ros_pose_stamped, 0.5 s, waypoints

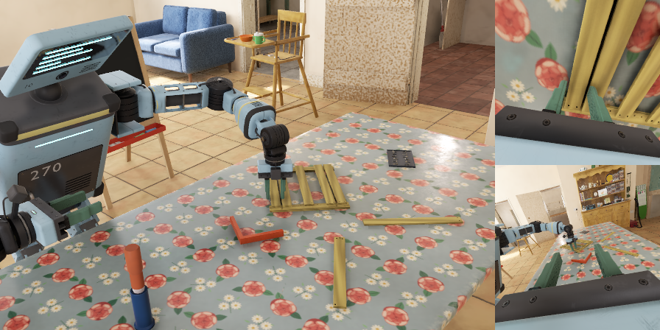R 591 -151 329, 0 100 0, 100 0 0, 58. L 489 525 28, 1 -2 -100, 69 72 -1, 37. Base. Camera 1452 -517 810, -65 62 -43, 70 71 -4
right_pose: {position: {x: 0.5915, y: -0.1514, z: 0.3293}, orientation: {x: -0.501, y: -0.500, z: -0.500, w: 0.499}}
right_gripper: {position: 0.0579}
left_pose: {position: {x: 0.4893, y: 0.5247, z: 0.0283}, orientation: {x: 0.372, y: 0.928, z: -0.008, w: 0.007}}
left_gripper: {position: 0.0371}
base: {forward: 0.0000, left: 0.0000, turn_left: 0.000}

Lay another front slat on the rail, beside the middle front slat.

right_pose: {position: {x: 0.5915, y: -0.1514, z: 0.3293}, orientation: {x: -0.500, y: -0.501, z: -0.500, w: 0.499}}
left_pose: {position: {x: 0.4891, y: 0.5247, z: 0.0492}, orientation: {x: 0.372, y: 0.928, z: -0.008, w: 0.007}}
